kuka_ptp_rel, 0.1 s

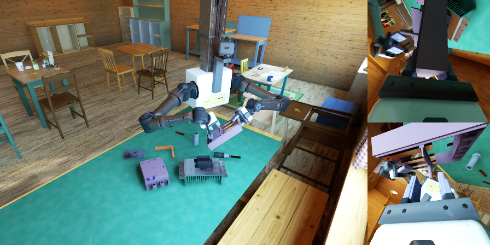R joints 66 64 -50 114 129 -82 -111, 417 -234 342, -20 74 -65, -38 -67 -64, 41. L joints 74 30 -73 121 76 -43 -115, 422 -73 307, 9 -87 -48, 48 46 -75, 42. Torso joints 301. Base. Camera 1286 -904 1024, -75 40 -53, 47 88 0

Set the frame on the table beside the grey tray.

R: PTP_REL {A1 0.00, A2 0.06, A3 0.01, A4 -0.01, A5 0.03, A6 -0.04, A7 -0.03}
L: PTP_REL {A1 -0.01, A2 -0.07, A3 -0.01, A4 -0.01, A5 -0.08, A6 0.01, A7 0.07}
L: GRIP(32.0)
SET_base({forward -0.1, left 0.0, turn_left -0.28})
